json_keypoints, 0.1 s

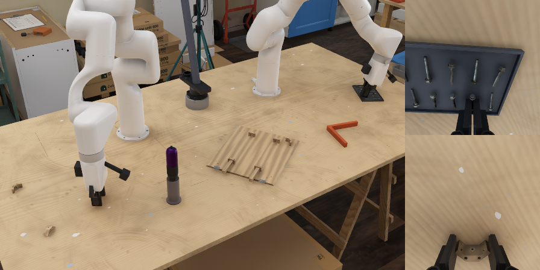R 369 -593 26, 0 0 -100, 83 -56 0, 39. L 337 657 31, -12 -23 -97, 89 -45 0, 2. Camera 1516 -924 983, -71 45 -54, 53 85 0
{"right": {"points": [368.3, -592.8, 146.0, 344.0, -576.4, 25.9, 393.2, -609.7, 26.1]}, "left": {"points": [351.0, 684.8, 146.7, 346.9, 652.3, 30.7, 327.4, 662.1, 30.7]}}

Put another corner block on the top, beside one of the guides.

{"right": {"points": [367.9, -593.0, 152.0, 347.7, -579.5, 31.9, 389.0, -607.5, 32.2]}, "left": {"points": [350.8, 684.9, 145.8, 345.8, 652.6, 30.0, 327.9, 661.6, 30.0]}}
